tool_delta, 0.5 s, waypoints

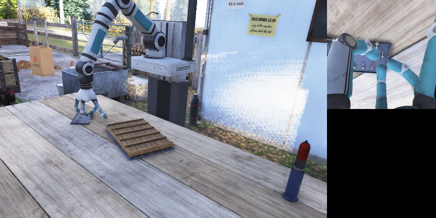R -380 486 1174, 0 100 0, -67 0 -74, 20, tips 0 -18 132, 111 -36 131, 10 15 133, -11 14 132, -113 -37 129. Base. Camera 1293, 2 34 94, 100 -5 0

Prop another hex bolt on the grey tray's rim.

R505509499501500394499t500500500i502499498m500500500r500500500l500500500 B500500500
